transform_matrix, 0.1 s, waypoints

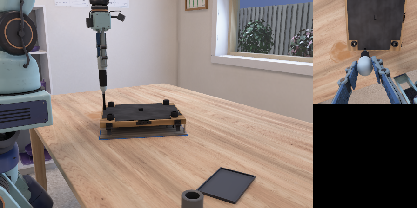R 377 284 258, 0 1 -100, -13 -99 -1, 35. Base. Camera -43 -867 375, 48 84 -24, 87 -50 -1
matrix: 0.992 -0.128 0.000 0.377 -0.128 -0.992 0.007 0.284 -0.001 -0.007 -1.000 0.258; gripper: 0.035
base: 0.000 0.000 0.000

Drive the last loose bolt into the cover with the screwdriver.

matrix: 0.992 -0.129 0.005 0.376 -0.129 -0.992 0.003 0.283 0.004 -0.004 -1.000 0.254; gripper: 0.025
